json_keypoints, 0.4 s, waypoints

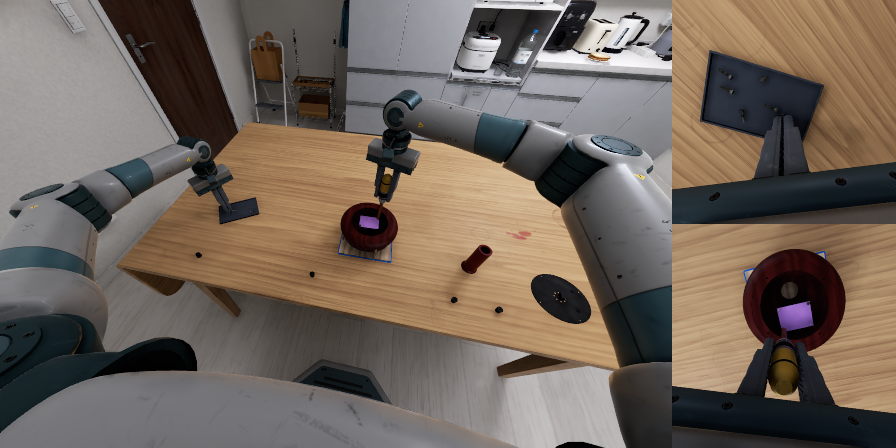R 662 -26 934, 0 0 -100, 35 94 0, 29. L 636 561 776, 0 -1 -100, -84 55 -1, 2. Base. Camera 129 18 1426, 61 13 -78, 20 -98 0
{"right": {"points": [662.5, -26.2, 1054.0, 653.5, -49.1, 934.0, 670.6, -2.7, 934.1]}, "left": {"points": [636.1, 562.0, 896.0, 627.4, 567.2, 775.9, 645.6, 555.4, 776.0]}, "base": [0.0, 0.0, 0.000]}

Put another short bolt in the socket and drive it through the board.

{"right": {"points": [662.8, -26.8, 1063.7, 655.2, -44.7, 943.7, 668.8, -7.7, 943.8]}, "left": {"points": [634.1, 557.4, 913.4, 625.9, 558.8, 793.3, 642.8, 548.1, 793.7]}, "base": [-0.1, 0.2, 0.000]}
